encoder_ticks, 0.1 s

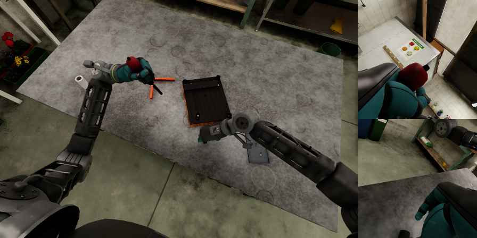R joints 68 35 -96 97 105 -54 -72, 410 -32 62, 4 3 -100, -50 86 0, 21, tips 15 22 124, 15 72 126, 6 43 74, -10 40 66. L joints 5 23 10 104 131 -81 12, 415 208 367, -52 -84 18, -83 46 -31, 0, tips 35 -62 103, 20 -36 70, 5 -35 69, -9 -32 64. Torso joints 361. Base. Camera 211 22 739, 33 14 -93, 40 -92 0
2826,2450,951,3148,3247,1435,1227,21,15,22,124,15,72,126,6,43,74,-10,40,66,2107,2310,2161,3233,3533,1122,2185,0,35,-62,103,20,-36,70,5,-35,69,-9,-32,64,361,0,0,2048

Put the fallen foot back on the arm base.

2828,2442,950,3124,3257,1432,1308,21,15,21,124,15,73,126,6,44,74,-10,40,66,2109,2311,2161,3234,3532,1121,2184,0,35,-64,103,22,-45,55,5,-43,58,-9,-42,55,361,0,0,2048
